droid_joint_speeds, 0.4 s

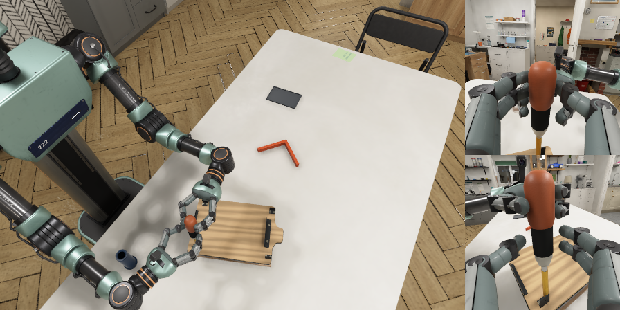R joints 36 5 61 90 -82 7, 646 -53 217, 18 98 -5, 98 -18 2, 43, tips 0 -31 145, 12 30 147, -12 30 146. L joints 38 -5 61 87 -78 9, 646 -38 262, 15 -99 5, -99 -15 0, 26, tips 0 21 144, 12 -22 146, -12 -22 146. Torso joints 671. Base. Camera 949 -234 1088, -32 46 -83, 86 51 -5

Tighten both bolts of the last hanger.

[0.01, -0.01, 0.02, -0.04, 0.00, 0.03, 0.67, 0.000, 0.007, 0.000, 0.000, -0.006, 0.000, 0.000, -0.005, 0.000, 0.00, 0.00, 0.00, 0.00, 0.00, 0.00, 0.91, 0.000, 0.000, 0.000, 0.000, 0.000, 0.000, 0.000, 0.000, 0.000, 0.000, 0.000, 0.000, 0.000]
